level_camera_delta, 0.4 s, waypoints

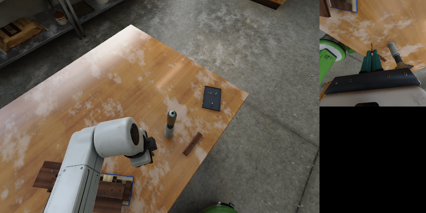R -37 523 99, 21 98 4, -24 1 97, 6. Base. Head -24 62. Camera 713, 0 88 47, 100 0 0

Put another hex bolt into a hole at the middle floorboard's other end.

R468465464511469459494 B500500500
